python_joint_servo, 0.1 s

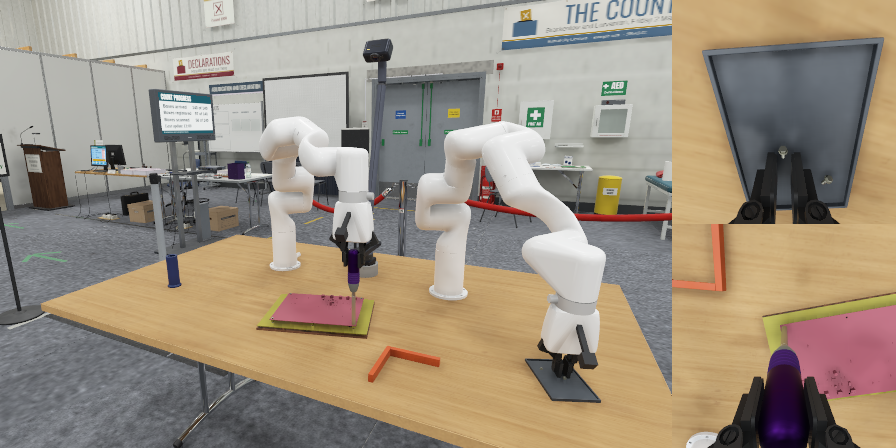R joints 42 29 13 80 -7 71 50, 446 152 218, 2 1 -100, 10 -99 -1, 31. L joints -19 27 -22 118 11 43 -30, 430 656 30, -10 -4 -99, 31 -95 0, 11. Camera 1371 569 547, -87 -44 -23, -45 89 -1
right.servo_j([0.731, 0.514, 0.228, 1.389, -0.130, 1.233, 0.869])
right.gripper.move(0.031)
left.servo_j([-0.339, 0.474, -0.383, 2.055, 0.196, 0.749, -0.529])
left.gripper.move(0.011)

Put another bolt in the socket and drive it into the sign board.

right.servo_j([0.730, 0.514, 0.229, 1.385, -0.128, 1.237, 0.869])
right.gripper.move(0.000)
left.servo_j([-0.340, 0.476, -0.382, 2.053, 0.197, 0.749, -0.530])
